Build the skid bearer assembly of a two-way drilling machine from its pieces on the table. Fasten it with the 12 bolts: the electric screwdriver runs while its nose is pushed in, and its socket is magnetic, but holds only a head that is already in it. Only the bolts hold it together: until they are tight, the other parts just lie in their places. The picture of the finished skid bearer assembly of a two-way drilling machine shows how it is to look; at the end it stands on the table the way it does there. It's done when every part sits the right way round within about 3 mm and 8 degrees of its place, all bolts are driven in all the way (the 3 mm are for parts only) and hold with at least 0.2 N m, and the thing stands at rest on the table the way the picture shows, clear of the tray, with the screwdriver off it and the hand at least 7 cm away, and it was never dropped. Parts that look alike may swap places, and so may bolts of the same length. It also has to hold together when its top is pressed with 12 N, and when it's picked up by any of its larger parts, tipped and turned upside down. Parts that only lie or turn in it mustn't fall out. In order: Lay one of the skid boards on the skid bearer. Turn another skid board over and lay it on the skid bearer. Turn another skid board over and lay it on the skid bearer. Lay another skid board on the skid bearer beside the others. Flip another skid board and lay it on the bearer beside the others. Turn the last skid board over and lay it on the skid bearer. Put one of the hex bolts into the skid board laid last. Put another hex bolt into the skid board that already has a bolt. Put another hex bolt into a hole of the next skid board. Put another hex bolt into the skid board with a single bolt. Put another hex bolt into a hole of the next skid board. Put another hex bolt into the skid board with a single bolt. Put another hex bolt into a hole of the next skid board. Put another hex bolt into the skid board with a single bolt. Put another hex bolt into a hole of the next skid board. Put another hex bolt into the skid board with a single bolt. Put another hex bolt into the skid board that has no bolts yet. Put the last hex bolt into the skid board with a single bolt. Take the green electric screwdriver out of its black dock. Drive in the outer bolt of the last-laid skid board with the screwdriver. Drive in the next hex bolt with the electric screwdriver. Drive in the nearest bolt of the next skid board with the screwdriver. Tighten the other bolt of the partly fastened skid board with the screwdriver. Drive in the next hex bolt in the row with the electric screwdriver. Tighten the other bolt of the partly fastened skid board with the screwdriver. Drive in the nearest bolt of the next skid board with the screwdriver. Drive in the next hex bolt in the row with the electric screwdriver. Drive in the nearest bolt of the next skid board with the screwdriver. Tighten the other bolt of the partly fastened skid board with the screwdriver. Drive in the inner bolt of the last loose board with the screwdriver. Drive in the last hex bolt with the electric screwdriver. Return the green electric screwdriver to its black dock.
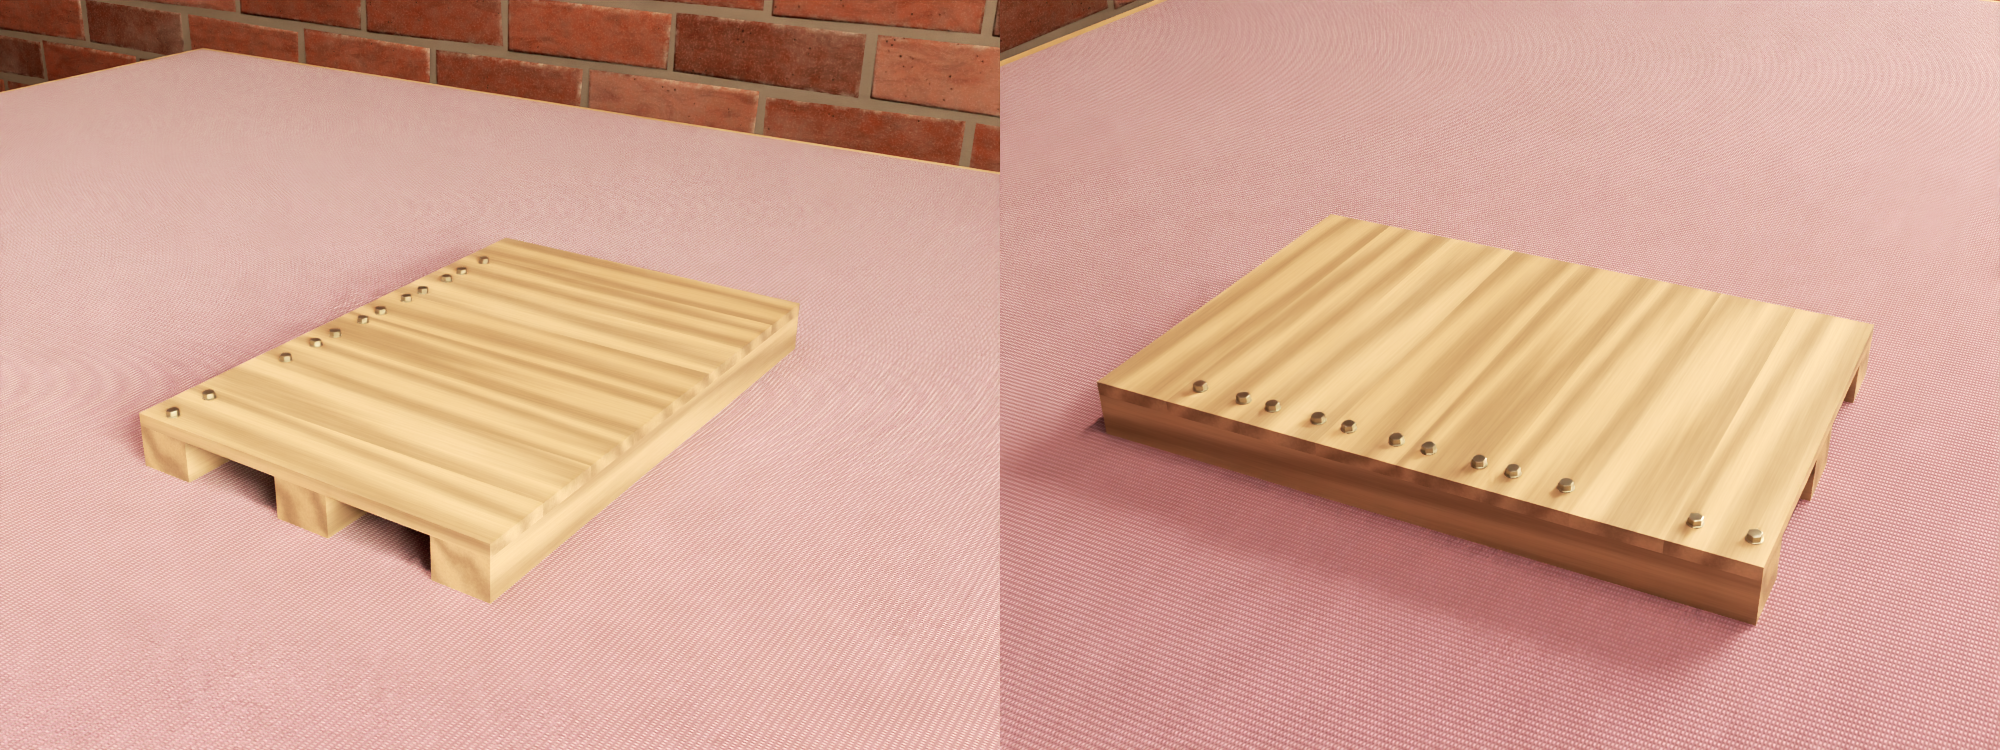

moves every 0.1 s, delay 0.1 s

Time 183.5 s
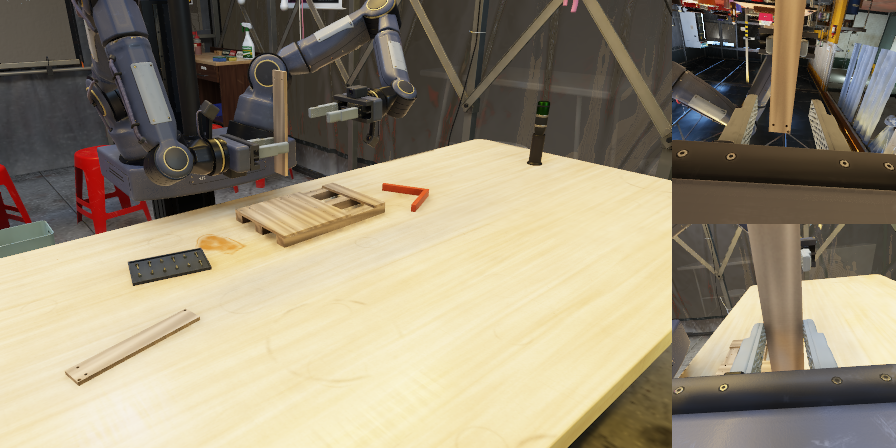C523 R468564500575505566566501425038e399491484 L487552514421506439561501421053e527507615

R517503531484479513500e525485529 L515483520516507478500
R519504535481476514500 L520485526518508474500
R520505537478475513500 L525489530518508471500
R521506537477475512500 L530495532518509470500
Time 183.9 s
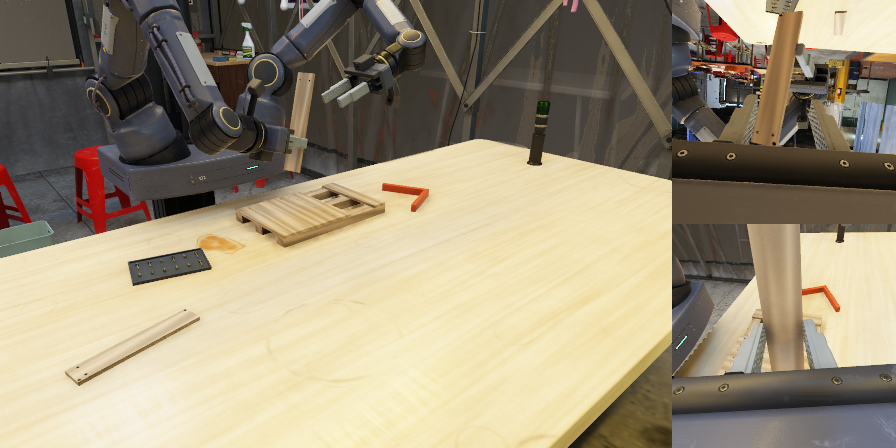C523 R476566513548534581586500449038e408486495 L494546523424545453553500415053e513486615

R520507535475474509500e533495542 L533501535518509470500
R519508531475474507500 L534505536517509469500
R517514526475475504500 L534506537514511470500e484488502
R516522523474474502500 L535504537512514471500
